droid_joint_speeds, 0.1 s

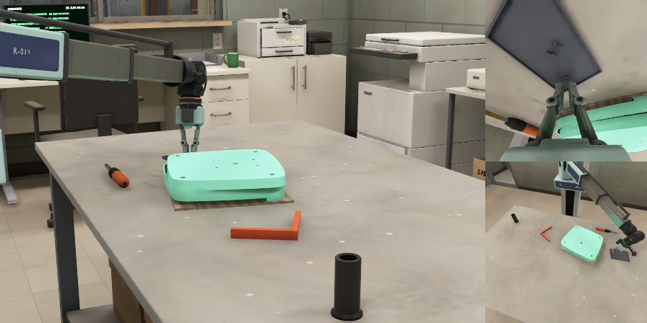R joints -42 81 236 236 -4 -92 164, 711 567 32, -11 -18 -98, 85 -53 0, 8. Torso joints 675. Base. Camera 43 -1250 473, 40 88 -23, 91 -42 -1

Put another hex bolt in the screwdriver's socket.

[-0.01, -0.03, 0.002, 0.002, 0.00, 0.03, 0.01, 0.90, 0.000, 0.000, 0.000, 0.00]
